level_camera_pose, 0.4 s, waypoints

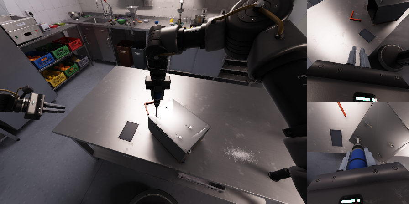R 20 423 430, 0 100 1, 100 0 1, 37. L -459 453 374, 65 67 37, 33 19 -92, 12. Base. Camera 1531, 0 73 68, 100 0 0
R505606357500600501600500501037 L385613344565567537533519408012 B500500500

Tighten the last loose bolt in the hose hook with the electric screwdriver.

R507603355500600501600500501000
